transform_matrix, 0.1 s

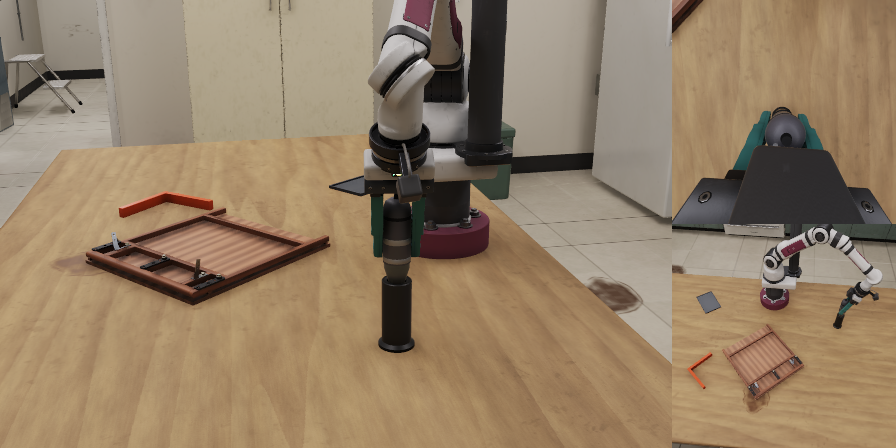R 157 359 897, -6 -35 -94, -99 17 0, 35. Camera 360 1285 1254, -13 -94 -33, -99 14 -2
matrix: -0.159 -0.986 -0.059 0.157 -0.923 0.170 -0.346 0.359 0.351 0.000 -0.936 0.897; gripper: 0.035

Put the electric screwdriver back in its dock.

matrix: -0.159 -0.986 -0.058 0.157 -0.922 0.169 -0.347 0.359 0.352 -0.002 -0.936 0.893; gripper: 0.001
